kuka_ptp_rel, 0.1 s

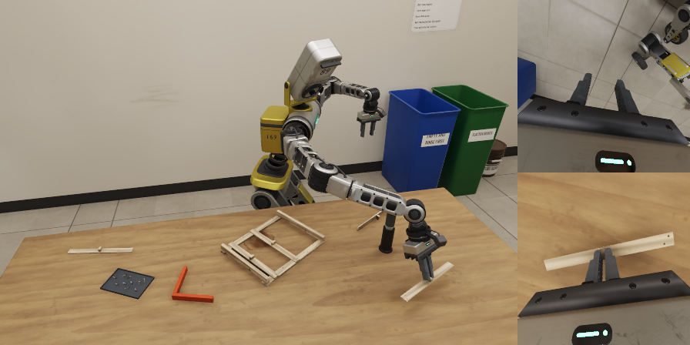R joints 93 63 -106 57 -97 60 38, 549 -588 72, 32 -28 -91, -63 -77 1, 7. L joints 88 82 -83 126 -87 95 -11, 331 328 121, 0 0 -100, -83 -56 0, 43. Torso joints 312. Base. Camera 312 -1524 931, -26 83 -50, 96 28 -4

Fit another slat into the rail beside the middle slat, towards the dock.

R: PTP_REL {A1 0.01, A2 0.02, A3 0.01, A4 0.05, A5 -0.03, A6 0.01, A7 0.03}
R: GRIP(0.0)
